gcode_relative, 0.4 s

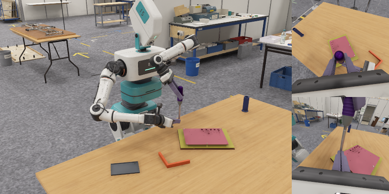R 430 -28 115, -8 92 -38, 100 9 0, 1. L 435 -11 276, 47 35 -81, 60 -80 0, 32. Base. Camera 1537 -1152 925, -72 57 -38, 63 78 -2

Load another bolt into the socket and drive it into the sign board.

T1 G91 G1 X0.0 Y0.0 Z0.0 A0.0 B0.0 C0.0 S0.0
T2 G91 G1 X2.4 Y-3.5 Z-0.4 A0.1 B0.0 C-28.8 S0.3
